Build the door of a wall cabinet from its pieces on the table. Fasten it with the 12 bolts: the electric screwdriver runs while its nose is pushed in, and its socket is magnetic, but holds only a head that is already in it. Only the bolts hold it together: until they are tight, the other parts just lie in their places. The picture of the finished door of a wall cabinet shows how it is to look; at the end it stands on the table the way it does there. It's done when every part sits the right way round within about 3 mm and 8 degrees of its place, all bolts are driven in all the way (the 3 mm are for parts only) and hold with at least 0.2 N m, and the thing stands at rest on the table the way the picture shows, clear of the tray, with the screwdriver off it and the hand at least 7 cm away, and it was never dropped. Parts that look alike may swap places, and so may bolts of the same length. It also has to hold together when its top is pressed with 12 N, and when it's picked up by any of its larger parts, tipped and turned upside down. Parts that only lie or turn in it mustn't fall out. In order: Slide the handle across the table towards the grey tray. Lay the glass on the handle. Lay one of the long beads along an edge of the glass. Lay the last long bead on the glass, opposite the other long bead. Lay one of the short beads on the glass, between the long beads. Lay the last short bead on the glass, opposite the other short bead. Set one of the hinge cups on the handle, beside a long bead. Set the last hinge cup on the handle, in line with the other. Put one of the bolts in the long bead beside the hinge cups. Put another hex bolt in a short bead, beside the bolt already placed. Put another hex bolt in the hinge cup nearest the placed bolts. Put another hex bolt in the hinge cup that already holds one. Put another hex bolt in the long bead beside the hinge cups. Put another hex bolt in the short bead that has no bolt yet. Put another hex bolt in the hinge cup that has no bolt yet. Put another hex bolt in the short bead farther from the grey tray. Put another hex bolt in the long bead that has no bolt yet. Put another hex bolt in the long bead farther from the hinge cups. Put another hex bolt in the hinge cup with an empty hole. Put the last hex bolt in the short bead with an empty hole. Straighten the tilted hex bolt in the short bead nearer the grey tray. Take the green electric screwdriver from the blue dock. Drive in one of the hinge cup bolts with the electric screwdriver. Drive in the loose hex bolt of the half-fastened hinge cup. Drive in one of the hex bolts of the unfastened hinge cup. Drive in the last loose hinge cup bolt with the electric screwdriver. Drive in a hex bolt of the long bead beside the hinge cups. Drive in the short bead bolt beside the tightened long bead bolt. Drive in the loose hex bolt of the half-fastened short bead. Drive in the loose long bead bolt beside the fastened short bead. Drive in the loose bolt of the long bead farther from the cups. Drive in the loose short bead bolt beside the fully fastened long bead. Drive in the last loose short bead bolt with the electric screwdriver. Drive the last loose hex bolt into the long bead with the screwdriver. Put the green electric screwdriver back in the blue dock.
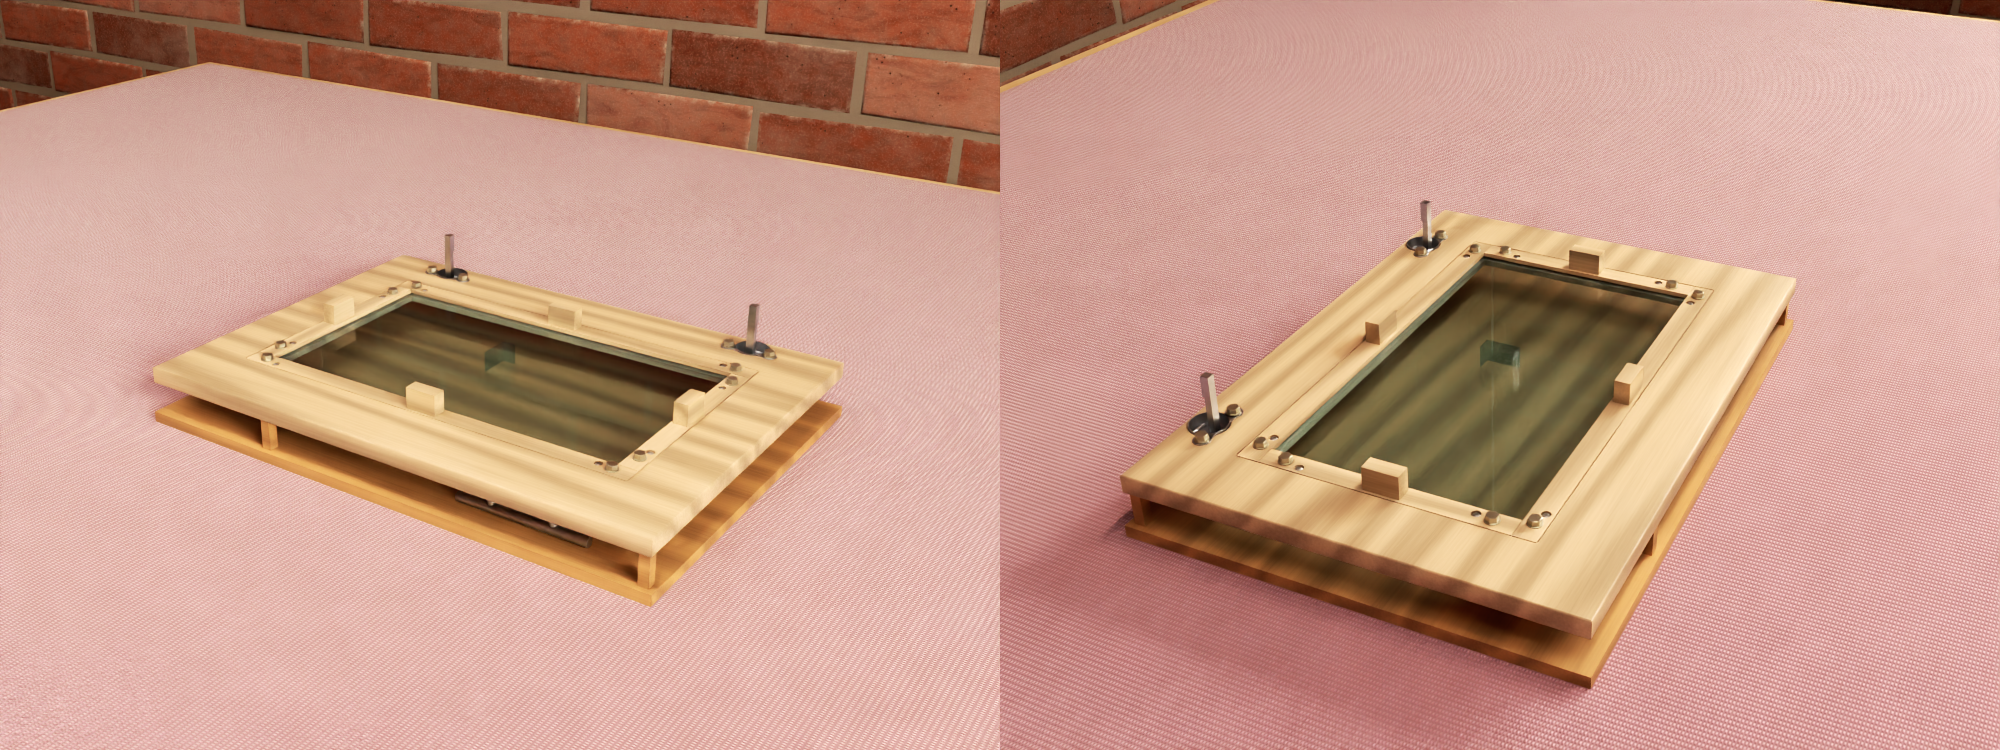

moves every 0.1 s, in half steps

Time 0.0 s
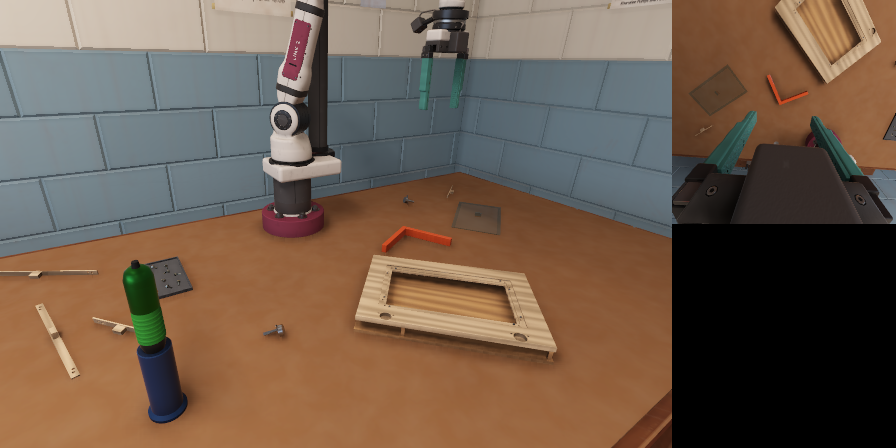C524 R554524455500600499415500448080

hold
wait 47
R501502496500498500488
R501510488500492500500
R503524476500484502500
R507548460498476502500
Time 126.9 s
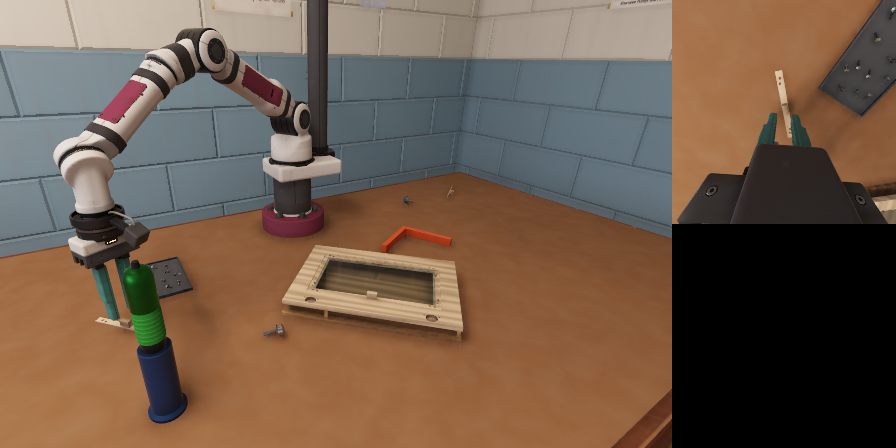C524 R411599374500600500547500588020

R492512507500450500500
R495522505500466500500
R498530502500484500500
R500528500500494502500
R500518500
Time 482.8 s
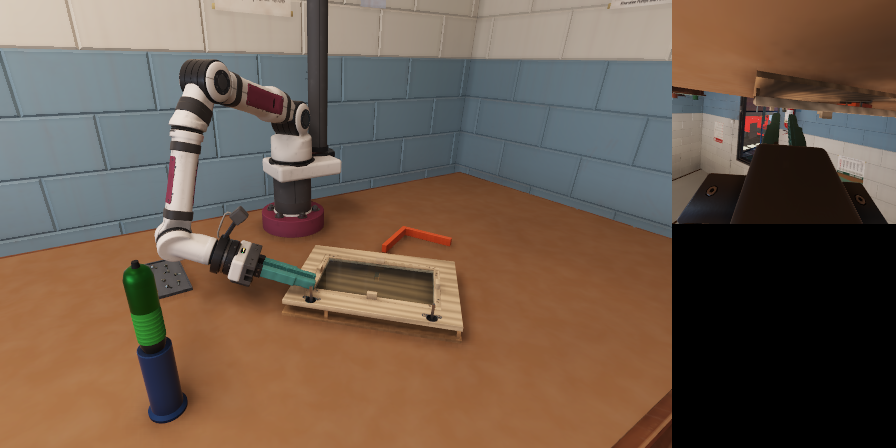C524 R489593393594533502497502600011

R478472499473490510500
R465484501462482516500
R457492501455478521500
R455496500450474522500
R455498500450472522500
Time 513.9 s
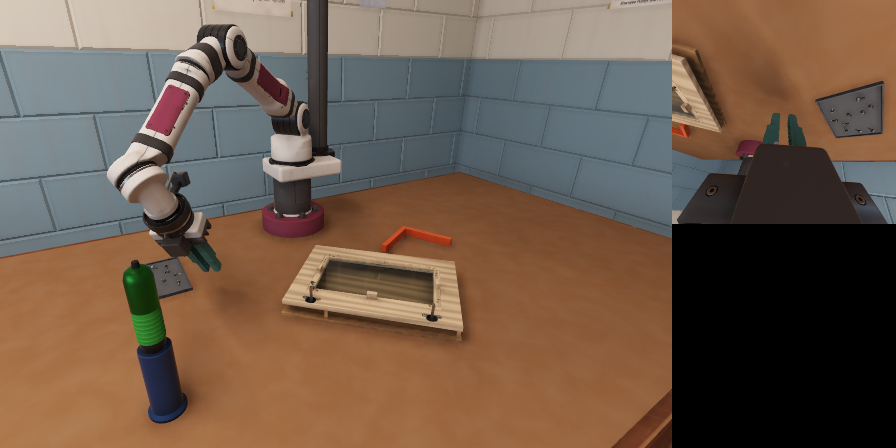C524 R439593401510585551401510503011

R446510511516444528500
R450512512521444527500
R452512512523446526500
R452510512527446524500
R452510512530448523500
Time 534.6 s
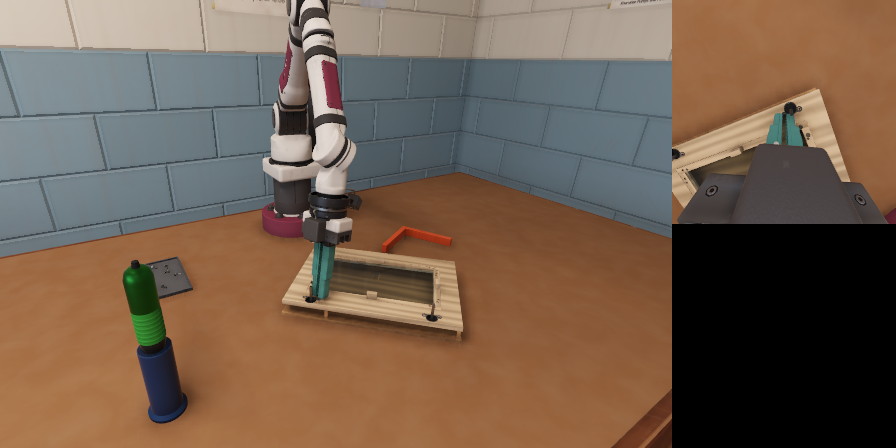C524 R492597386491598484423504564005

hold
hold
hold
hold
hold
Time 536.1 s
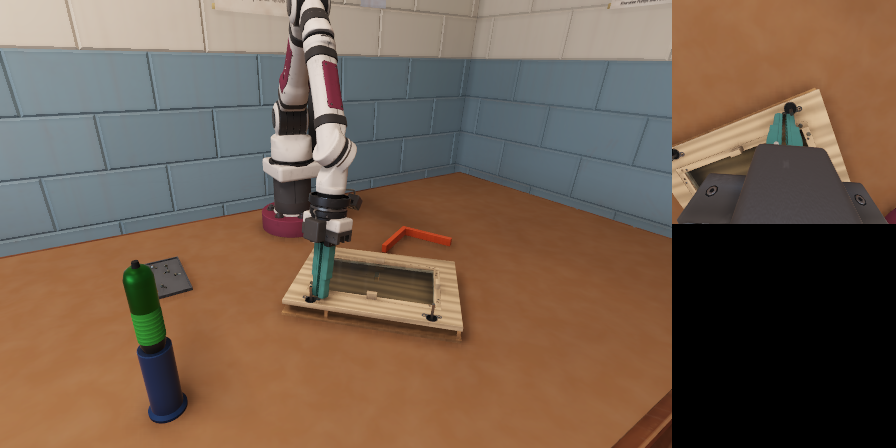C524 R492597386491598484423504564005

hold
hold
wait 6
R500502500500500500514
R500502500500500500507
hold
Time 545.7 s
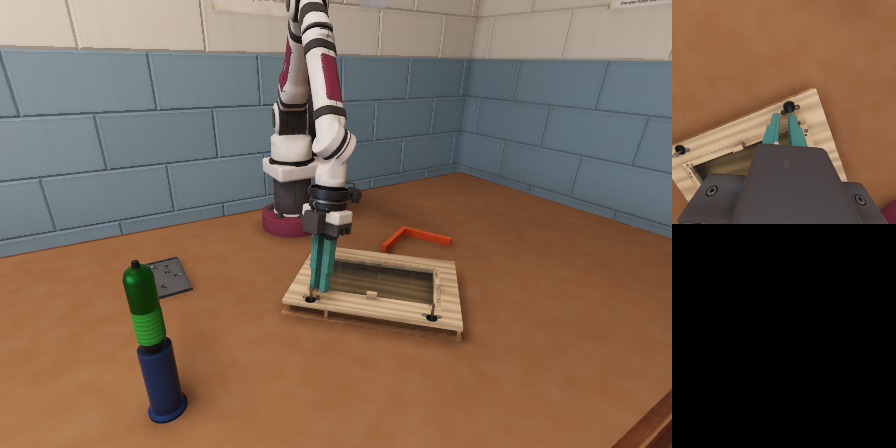C524 R492592387491598483423504564012

R455444519500506498500
R434450529501510496500
R420460538501514494500
R409470540503516495500
R401480540505518495500
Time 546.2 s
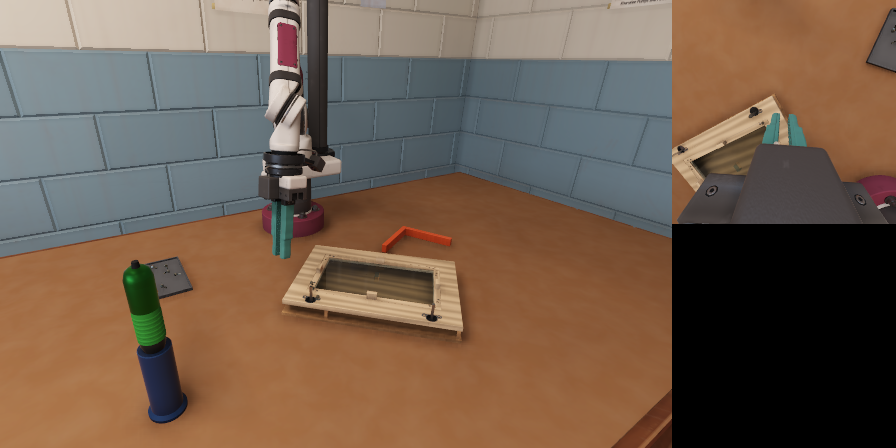C524 R472581396495599485431508572012

R396492535505522495500
R391500529505524495500
R391508521503524495500
R392516515503524495500
R392526507503522495500
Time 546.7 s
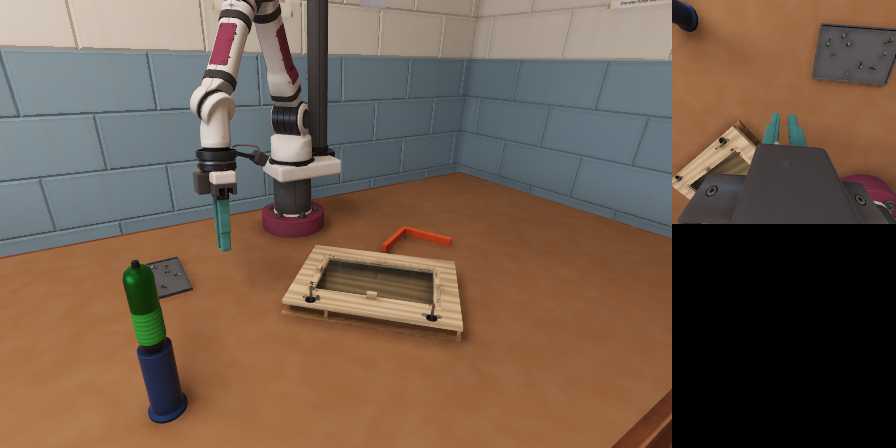C524 R444583402500599488448511585012

R394536499501520496500
R397544494499518496500
R402548491498516498500
R412554491498514498500
R423560489498512498500
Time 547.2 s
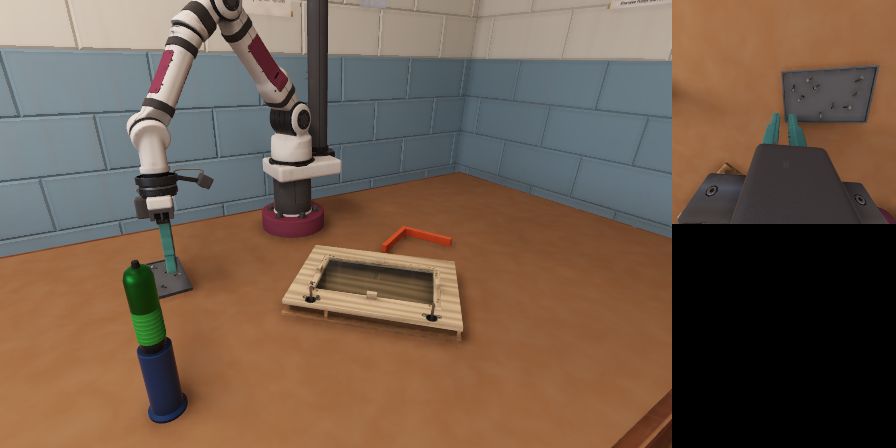C524 R419595401505599487462514591012

R445556490
R471546494500504502500
R488534497
R496522499
R500512500
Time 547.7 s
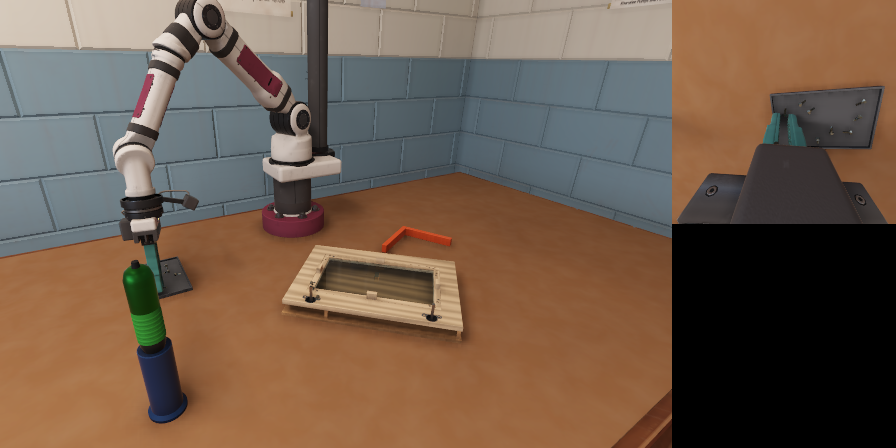C524 R414604399505599487464514592011

hold
hold
hold
hold
R500500500
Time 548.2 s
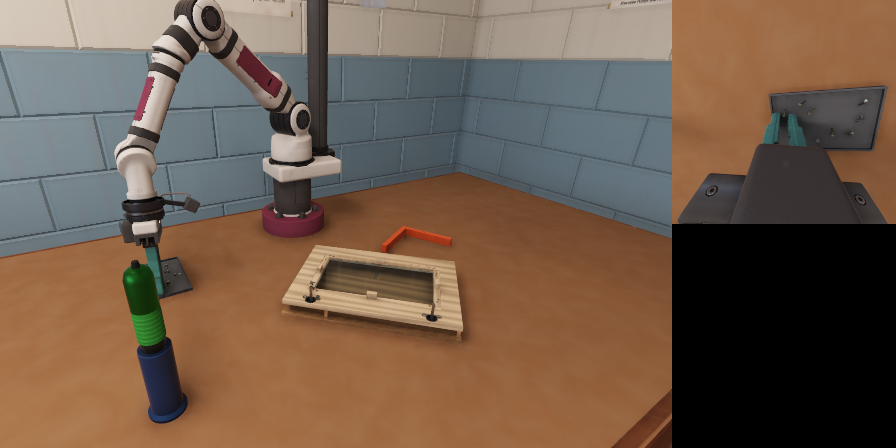C524 R414605400504599487464514592012

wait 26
R500500500500500500488
hold
hold
hold
hold
hold
hold
hold
hold
hold
hold
hold
hold
hold
R502490498
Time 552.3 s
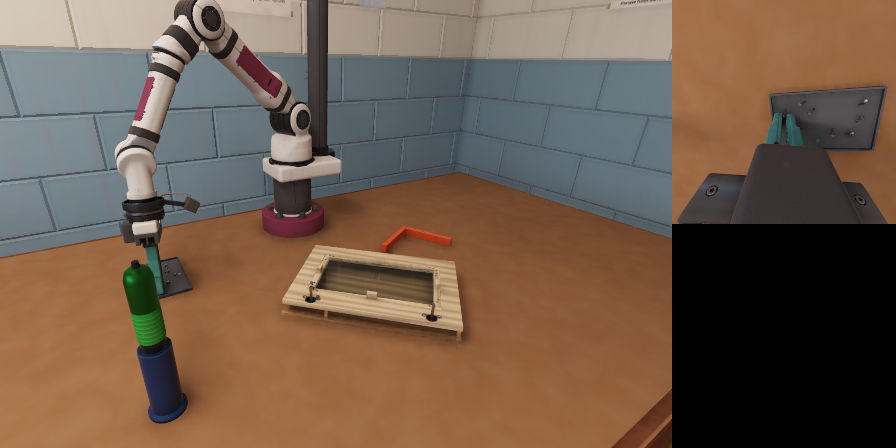C524 R414605400504599487464514592006

R504472499500500498500
R524462495500502490500
R552462487503504478500
R578466478505504468500
R594470473505506460500
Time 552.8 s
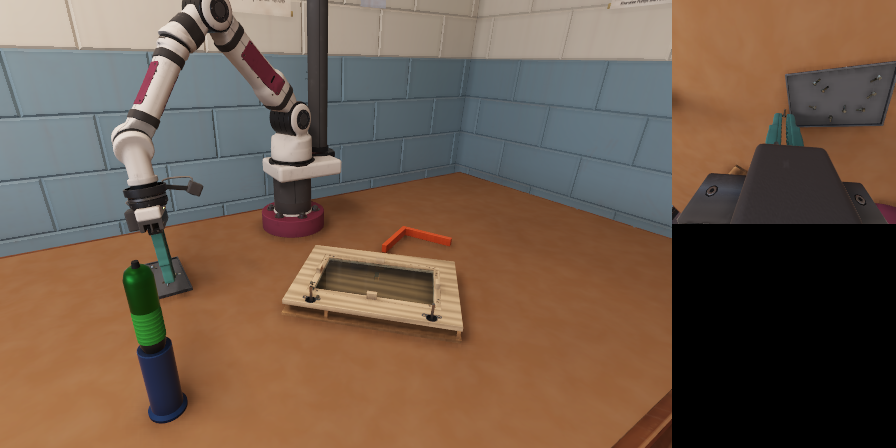C524 R424597397516598488468516593006

R602478473504508452500
R604482476505508448500
R605484480506508444500
R604482482507510442500
R602484483509512441500
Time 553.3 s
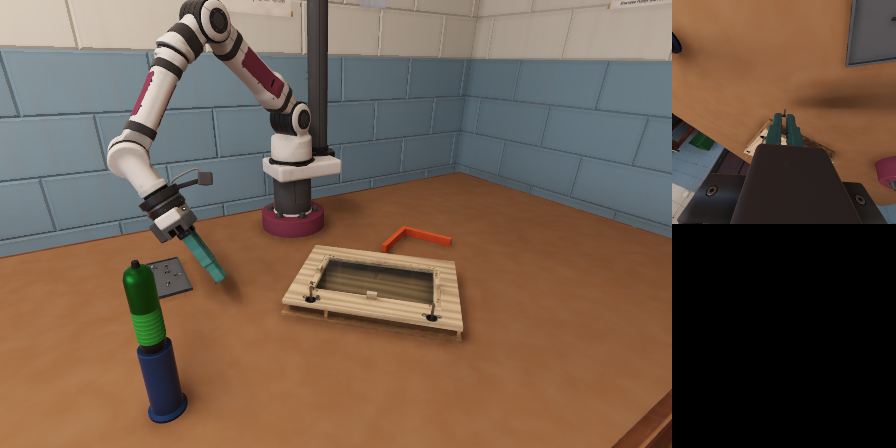C524 R450592391557582491485522596006

R600486485509512439500
R599490487511512439500
R597492488513512439500
R590494491515512442500
R583498494516512446500
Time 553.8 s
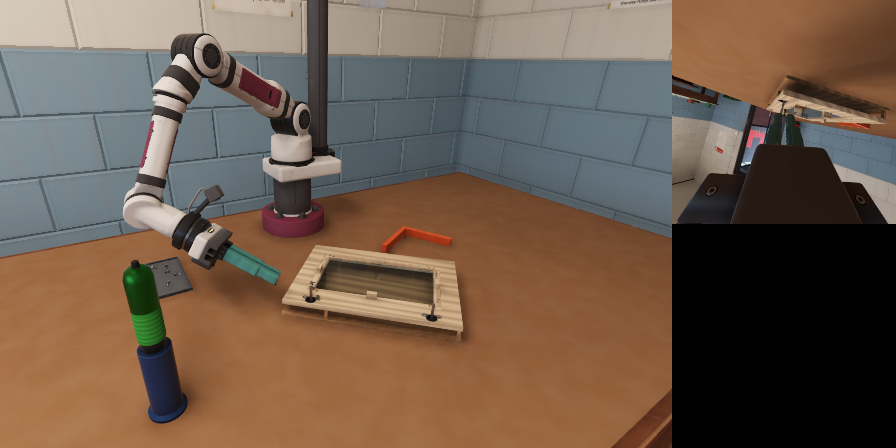C524 R476589387590543490505513599006

R564508496513510458500
R537520498509506475500
R518526500505502489500
R508522500
R502514500
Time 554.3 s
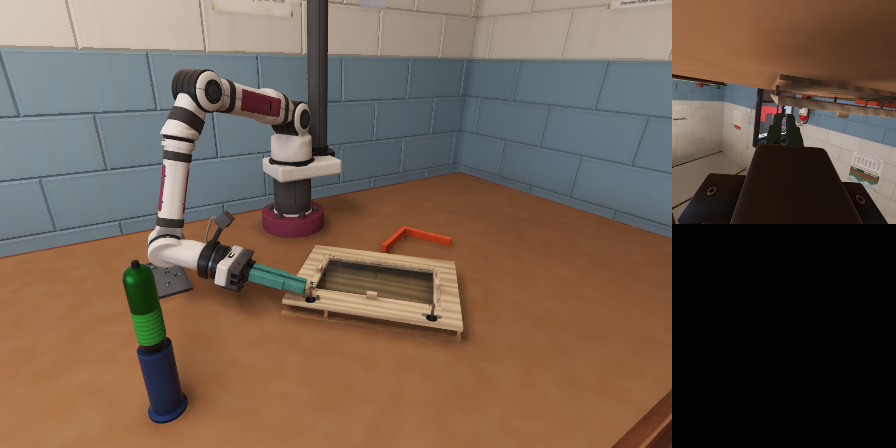C524 R486593387596524489511504599006

hold
hold
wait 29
R500502500
R500504500
R500504500
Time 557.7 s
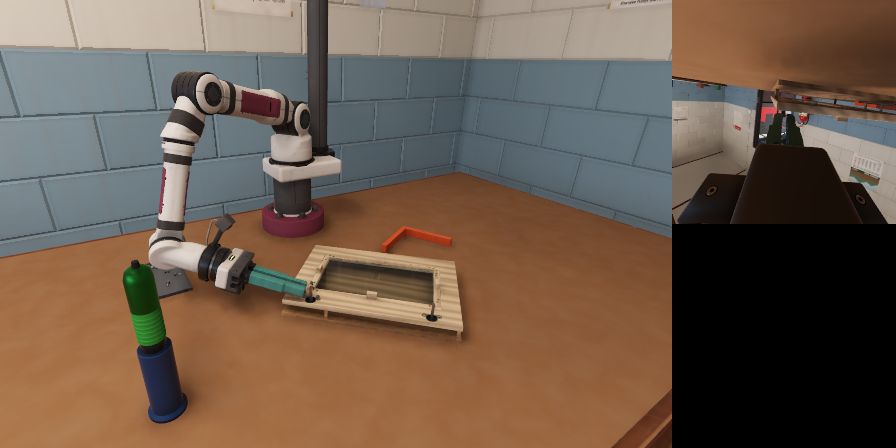C524 R486595387596524489511504599006

R500504500
R500504500
hold
hold
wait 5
R502502500
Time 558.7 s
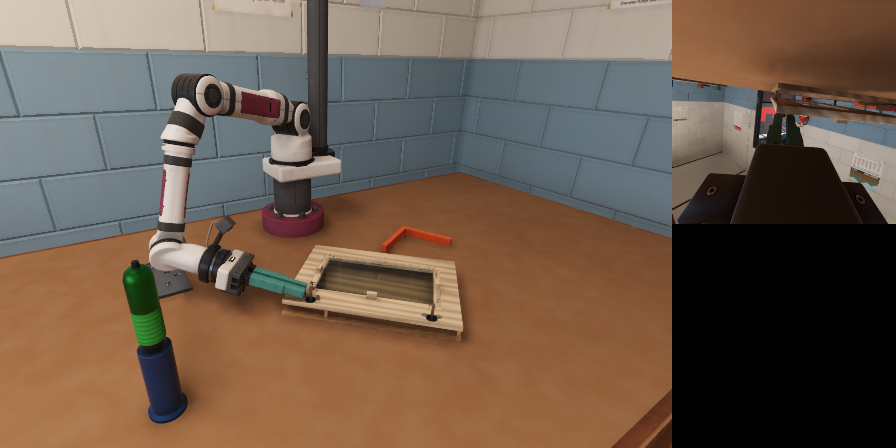C524 R486595387596524488511504599006

R502506500
R500506500
hold
R498502498
hold
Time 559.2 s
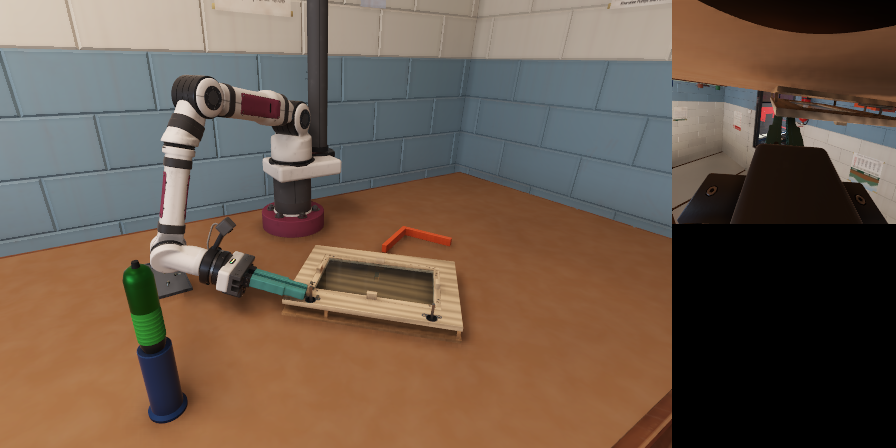C524 R486596387596524489511504599006

R498502498500502500500
R500502500
hold
R498502500
hold
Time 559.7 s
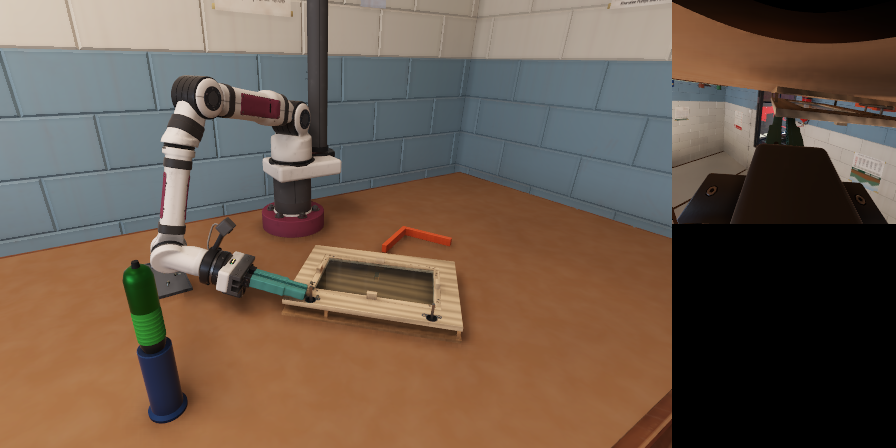C524 R486596387596524488511504599006

hold
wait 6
R500502498500500502514
R500502498500500502505
hold
hold
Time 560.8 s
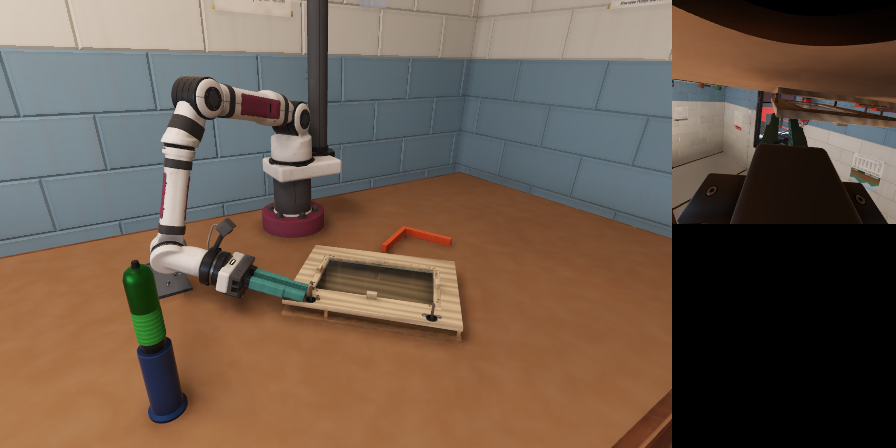C524 R486596386596524488511504599011

hold
hold
hold
hold
hold
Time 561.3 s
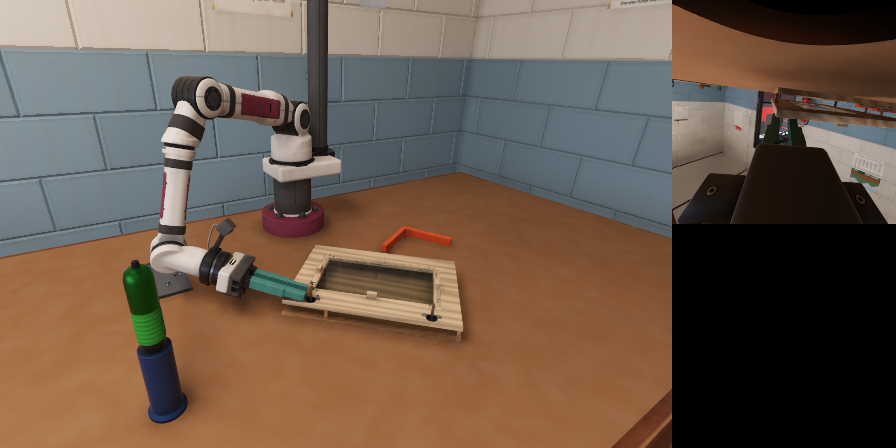C524 R486596387596524488511504599011

hold
hold
hold
hold
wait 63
R498492500
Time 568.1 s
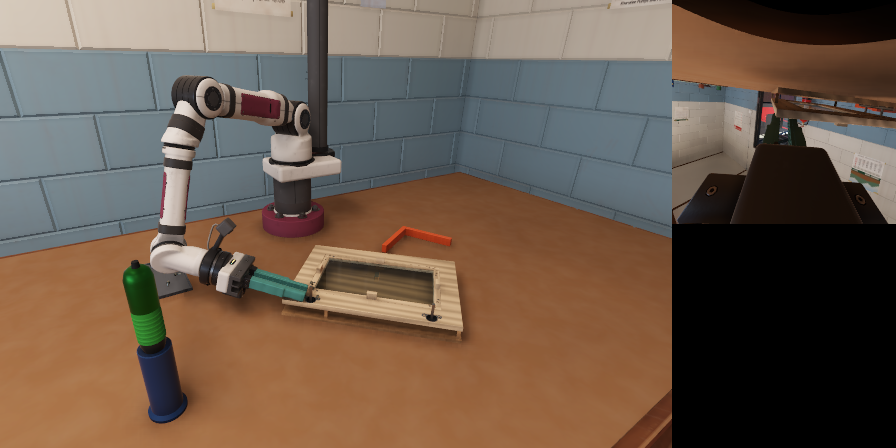C524 R486596387596524488511504599011

R496476499
R482466498494496507500
R455468498485492521500
R431476497478486534500
R415486496475484542500
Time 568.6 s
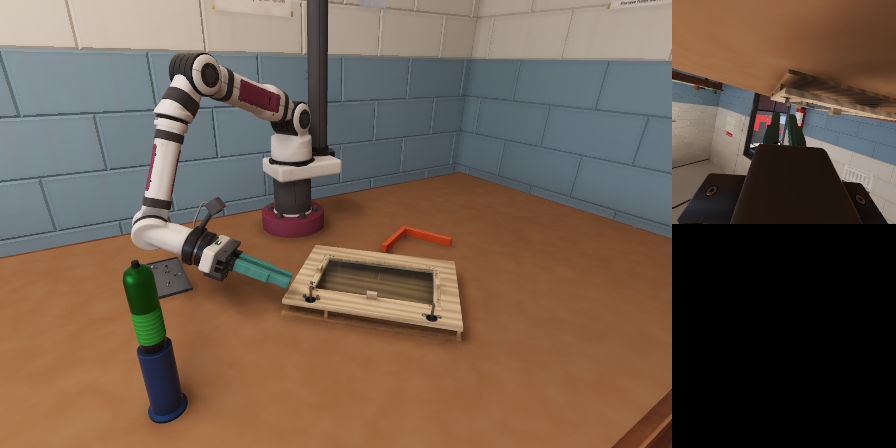C524 R477590386592537490505515599011

R405494496473482547500
R400498499475480550500
R395500502479478551500
R396504506481478551500
R396508508483480550500
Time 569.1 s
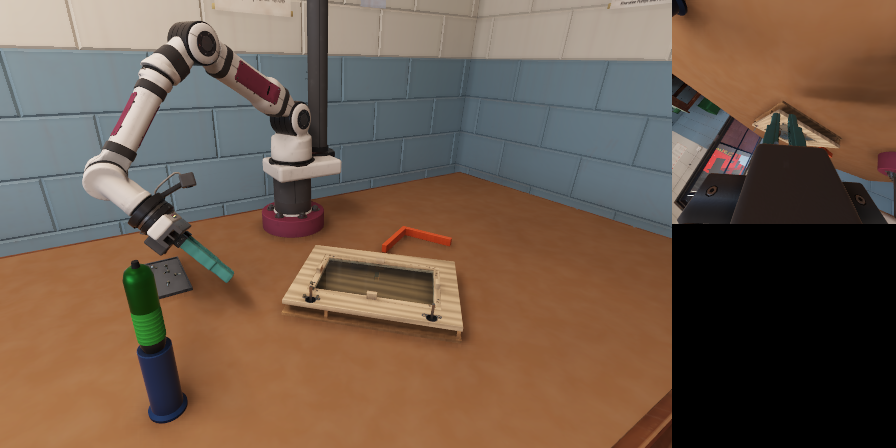C524 R453589386573568493480531593011

R400508509487480548500
R398508508489480549500
R397506510492478547500
R399508515494478544500
R395512520497480542500
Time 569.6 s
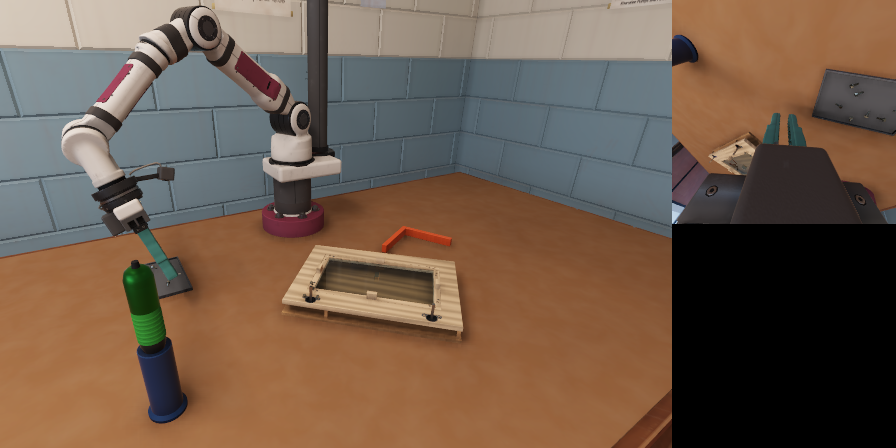C524 R424590390536593496448524582011

R395514522497480540500
R399514523500480539500
R403518522500480537500
R416520518501484531500
R435522516501488523500
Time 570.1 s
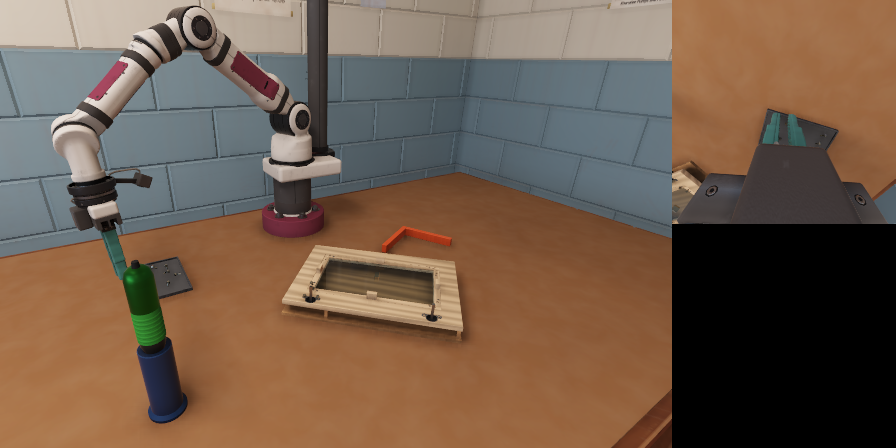C524 R399594396506600499430505571011

R463526510501492515500
R485522505
R496512501
hold
hold
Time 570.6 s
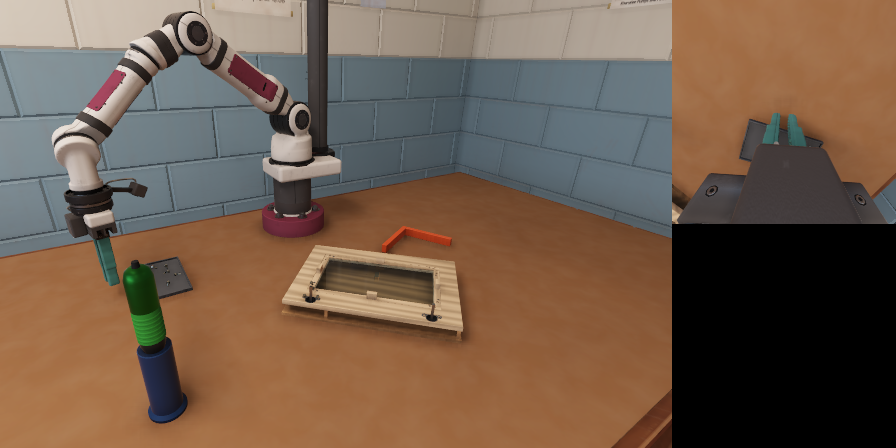C524 R394598397500600499427501569011

hold
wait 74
R502498500500502498500
R503490503499508496500
R507486504496516489504
R515490505492528480500
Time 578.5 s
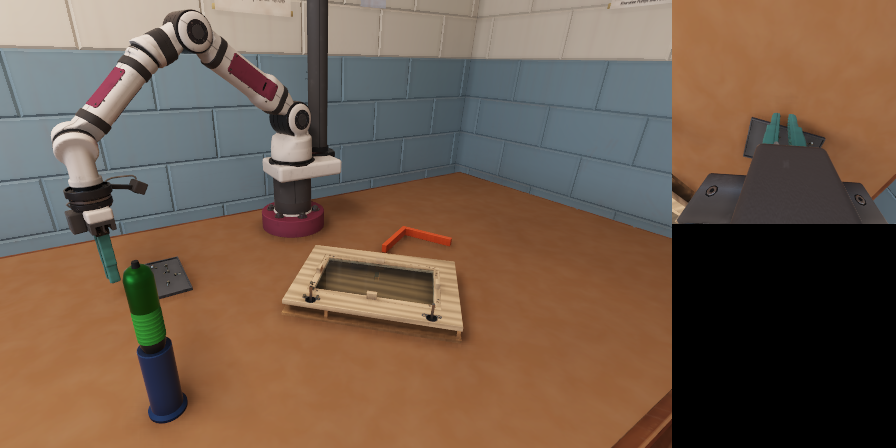C524 R394597398502600499430503572011

R519494508490536473500
R520498511488542469497
R520500511487544464500
R520500511488546463500
R518498510490546463500
